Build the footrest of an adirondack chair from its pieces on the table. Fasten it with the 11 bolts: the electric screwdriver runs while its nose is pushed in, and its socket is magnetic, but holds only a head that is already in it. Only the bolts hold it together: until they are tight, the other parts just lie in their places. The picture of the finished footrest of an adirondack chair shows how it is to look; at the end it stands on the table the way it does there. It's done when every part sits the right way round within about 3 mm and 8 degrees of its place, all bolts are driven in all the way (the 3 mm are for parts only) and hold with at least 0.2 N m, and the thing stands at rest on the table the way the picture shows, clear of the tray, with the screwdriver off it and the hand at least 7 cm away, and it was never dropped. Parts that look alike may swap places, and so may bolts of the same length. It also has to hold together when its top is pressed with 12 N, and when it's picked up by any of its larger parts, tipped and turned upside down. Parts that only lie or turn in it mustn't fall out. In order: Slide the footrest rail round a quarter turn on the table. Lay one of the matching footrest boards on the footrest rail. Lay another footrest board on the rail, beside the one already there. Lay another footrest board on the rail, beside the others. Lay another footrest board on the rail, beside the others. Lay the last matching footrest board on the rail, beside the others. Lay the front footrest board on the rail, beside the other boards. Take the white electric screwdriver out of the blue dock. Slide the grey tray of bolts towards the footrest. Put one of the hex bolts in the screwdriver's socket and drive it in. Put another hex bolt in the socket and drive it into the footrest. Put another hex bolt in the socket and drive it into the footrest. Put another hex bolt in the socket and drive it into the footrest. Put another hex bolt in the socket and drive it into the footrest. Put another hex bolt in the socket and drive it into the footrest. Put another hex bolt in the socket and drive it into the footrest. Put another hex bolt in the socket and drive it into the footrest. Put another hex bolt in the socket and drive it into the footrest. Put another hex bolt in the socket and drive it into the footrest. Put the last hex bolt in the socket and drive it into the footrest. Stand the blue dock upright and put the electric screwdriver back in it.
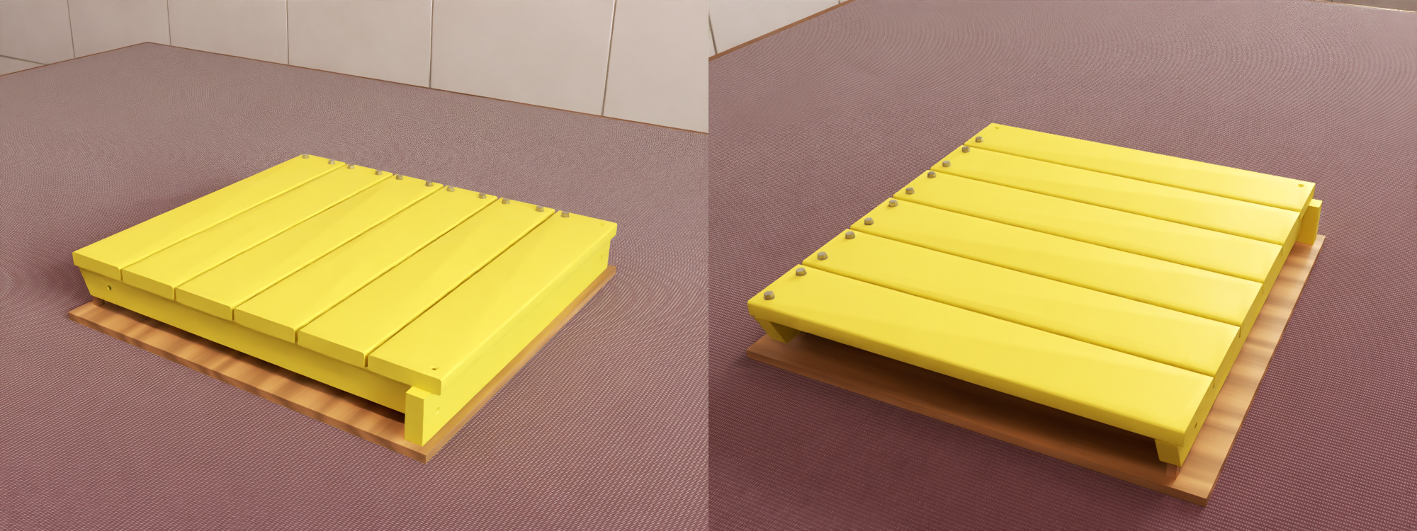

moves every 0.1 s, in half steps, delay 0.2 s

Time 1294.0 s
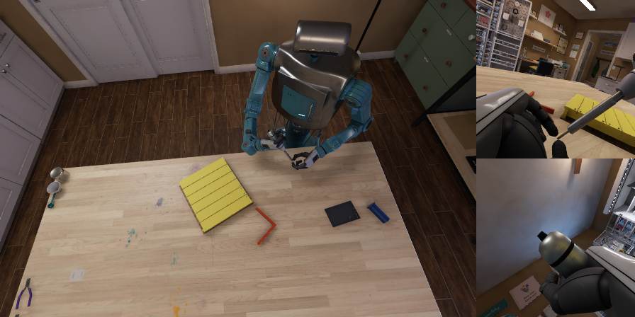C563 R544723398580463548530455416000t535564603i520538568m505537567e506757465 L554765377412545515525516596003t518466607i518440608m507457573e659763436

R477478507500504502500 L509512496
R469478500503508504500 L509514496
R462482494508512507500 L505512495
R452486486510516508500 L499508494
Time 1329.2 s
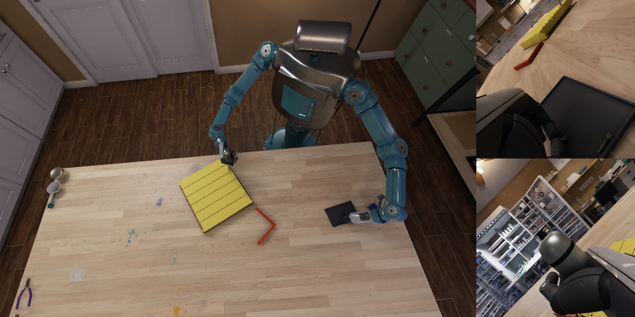C563 R486740367589504455454504411000t535564603i520538568m505537567e478746479 L622790305495600499600505507000t518462604i519445606m507457571e661728371

L500506498t500499500m500500497
L500508500m500500497
Rm500509490 Li500501500m500500497
Li500501501m500499498
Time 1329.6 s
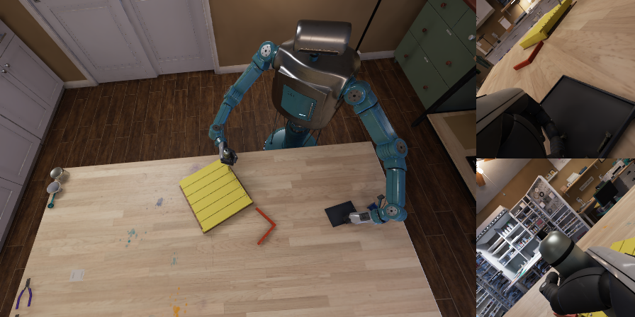C563 R486740368589504455454503411000t535564603i520538568m506537567e478746479 L622791305494600499600506507000t519460604i519446606m507457567e660728371

Ri500508491m499509490 Li500500501
Lm500499501
Lt500501501
Lt499501501m500500503
Ri501508490 Li499499502
Lm499501503
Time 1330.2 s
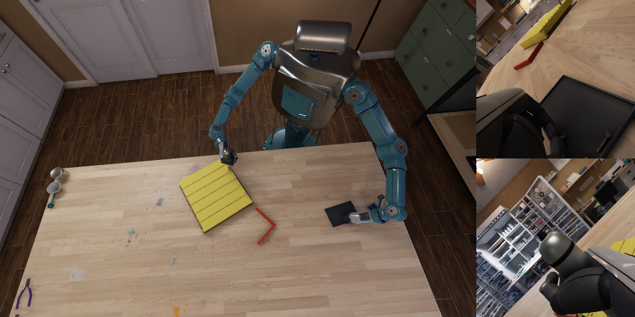C563 R486740368589504455454504411000t534564603i520538568m505537567e478746479 L622791305494600499600506507000t518461604i519446606m507456567e660728371

Lm499501503
Lt500501501
Li500499501m500500502
Lt500499500i500501500
Lt500497499i501503499m500499498
Lm500500497
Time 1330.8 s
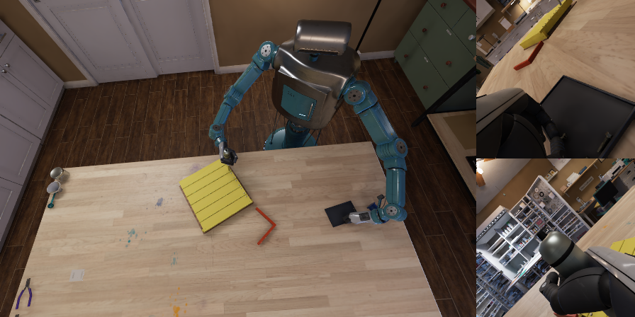C563 R486740368589504455454504411000t534564603i520538568m505537567e478746479 L622790305494600499600506507000t518461605i519445607m506457571e660728371

Ri502508490 Lm500500497
Li500502500m500500497
Lm500500497
Rm501509490 Lm500500497
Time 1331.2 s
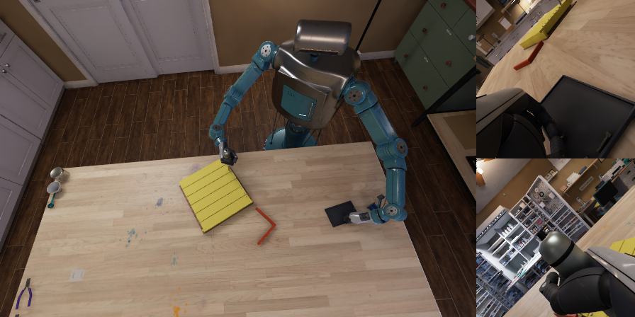C563 R486740368589504455454504411000t535564603i520538568m505537567e478746479 L622791305494600499600506507000t518460605i520447605m506456567e660728371

Lm500499497
hold
hold
hold
